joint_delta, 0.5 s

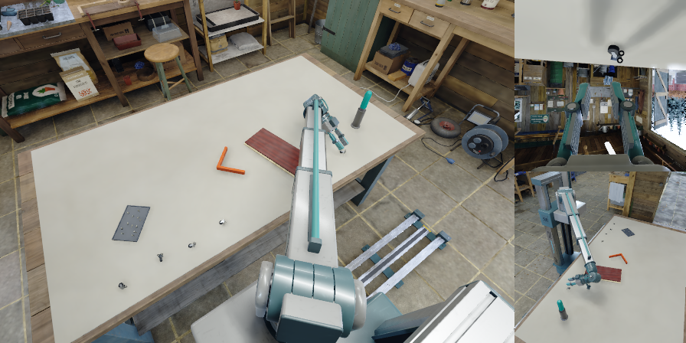R joints 44 75 229 193 -48 -109 -62, 478 -630 66, -83 -18 -52, 24 -97 -6, 28. Torso joints 680. Base. Camera 18 130 902, 51 -33 -79, -54 -84 0

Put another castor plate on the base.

R493468522522419467532500
